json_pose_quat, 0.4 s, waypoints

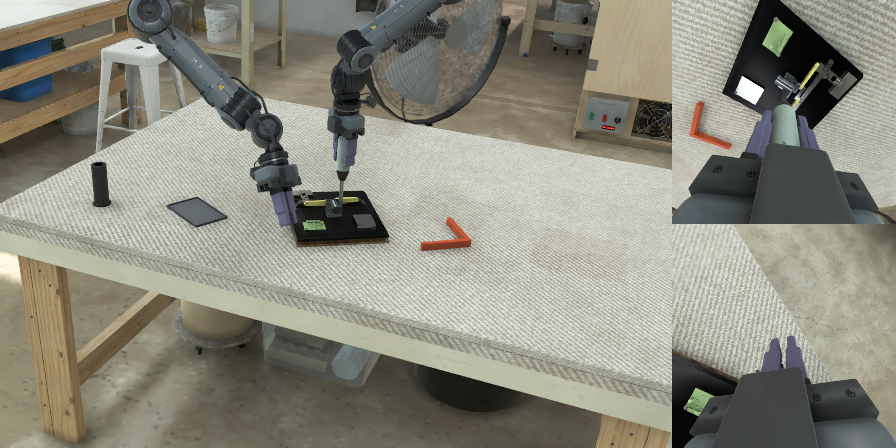R 472 -262 888, 58 0 -82, 28 -94 19, 11. L 305 -25 939, 0 1 -100, -100 -9 0, 35. Base. Camera 1857 -953 1663, -77 45 -45, 48 87 6
{"right": {"position": [0.472, -0.262, 0.888], "rotation": [0.051, 0.939, 0.165, 0.297], "gripper": 0.011}, "left": {"position": [0.305, -0.025, 0.939], "rotation": [0.004, -0.740, 0.673, 0.004], "gripper": 0.035}, "base": [0.000, 0.000, 0.000]}

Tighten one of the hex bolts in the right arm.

{"left": {"position": [0.304, -0.024, 0.985], "rotation": [0.004, -0.740, 0.673, 0.003], "gripper": 0.000}}
